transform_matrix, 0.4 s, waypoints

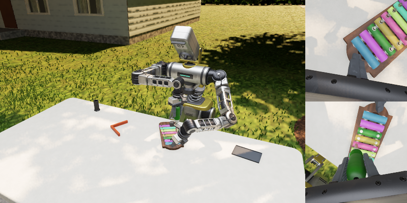R 340 63 156, 0 0 -100, 89 -45 0, 36. L 483 114 29, -12 -52 -85, -97 23 -1, 0. Base. Camera 1456 612 835, -75 -50 -43, -54 84 -2
right matrix: 0.447 0.895 -0.002 0.340 0.895 -0.447 -0.001 0.063 -0.002 -0.001 -1.000 0.156; gripper: 0.036
left matrix: -0.198 -0.973 -0.119 0.483 -0.822 0.231 -0.520 0.114 0.534 -0.005 -0.846 0.029; gripper: 0.000
base: 0.000 0.000 0.000

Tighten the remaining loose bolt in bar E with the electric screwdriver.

right matrix: 0.447 0.894 -0.003 0.340 0.894 -0.447 -0.004 0.063 -0.005 -0.001 -1.000 0.173; gripper: 0.026
left matrix: -0.196 -0.973 -0.123 0.483 -0.824 0.231 -0.517 0.115 0.531 0.000 -0.847 0.026
